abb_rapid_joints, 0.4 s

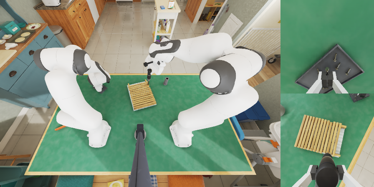R joints 5 2 19 127 32 58 -115, 504 -88 1025, -23 41 -88, 87 50 0, 36. L joints 7 23 -12 144 21 14 73, 503 432 790, 0 0 -100, -99 -15 0, 2. Head 0 60. Camera -93 0 1656, 50 0 -87, 0 -100 0
T_ROB_R: MoveAbsJ [5.2,2.4,18.5,127.2,32.1,58.4,-115.3], vmax, fine, tool0;
T_ROB_R: g_MoveTo 36.4;
T_ROB_L: MoveAbsJ [7.0,23.4,-12.3,144.2,21.3,13.6,73.3], vmax, fine, tool0;
T_ROB_L: g_MoveTo 1.6;
Set_head [-0.1,60.0];

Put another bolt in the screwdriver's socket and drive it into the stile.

T_ROB_R: MoveAbsJ [5.3,2.9,18.6,127.5,32.2,57.5,-115.7], vmax, fine, tool0;
T_ROB_R: g_MoveTo 26.2;
T_ROB_L: g_MoveTo 0.3;
Set_head [-0.1,60.1];
